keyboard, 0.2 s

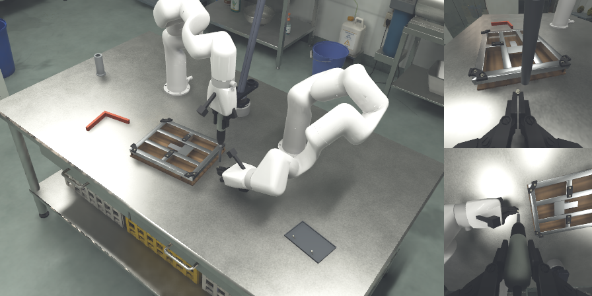R 32 951 1238, 0 100 -1, -72 1 70, 31. L 45 1176 1212, -66 41 64, 70 0 72, 2. Camera 1989, 2 66 75, 100 -3 0

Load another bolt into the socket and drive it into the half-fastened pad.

R> a1 f1 q2 x31 L> x2
